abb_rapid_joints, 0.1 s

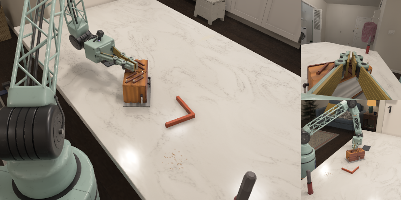R joints -17 58 108 -47 100 -12, 580 -81 141, -45 -90 -1, -90 44 1, 6. Torso joints 11. Base. Camera -384 -426 822, 73 20 -65, 26 -97 0
MoveAbsJ [-17.3,57.7,107.6,-47.4,99.8,-11.5], vmax, fine, tool0;
g_MoveTo 6.1;
Set_torso [11.5];
Set_base [0.0,0.0,0.0];

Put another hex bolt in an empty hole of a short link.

MoveAbsJ [-17.3,57.8,107.6,-47.4,99.7,-11.5], vmax, fine, tool0;
g_MoveTo 3.8;
Set_base [-0.1,-0.1,0.0];
